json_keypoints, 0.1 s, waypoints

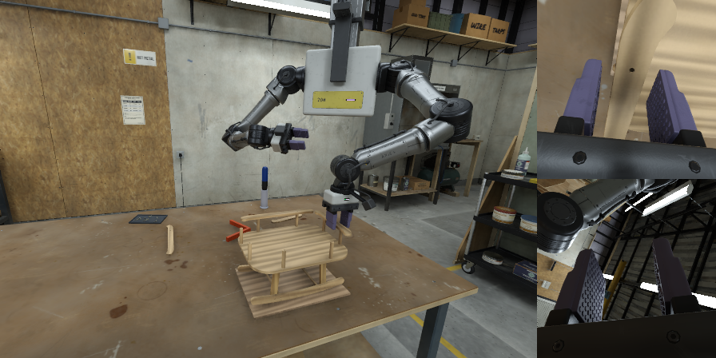R 385 -59 435, 0 100 0, -71 0 71, 42. L 490 95 196, 1 -1 -100, 68 -74 2, 40. Base. Camera 1244 167 519, -90 -37 -25, -38 92 3
{"right": {"points": [385.7, -178.8, 435.1, 407.1, -58.8, 412.9, 363.4, -58.8, 456.4]}, "left": {"points": [489.0, 97.0, 315.6, 510.6, 73.4, 196.1, 470.3, 117.4, 195.1]}, "base": [0.0, 0.0, 0.000]}

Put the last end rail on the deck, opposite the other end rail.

{"right": {"points": [385.8, -178.8, 435.5, 407.2, -58.9, 412.9, 363.4, -58.8, 456.4]}, "left": {"points": [488.9, 96.9, 335.0, 510.4, 73.3, 215.5, 470.1, 117.3, 214.5]}}
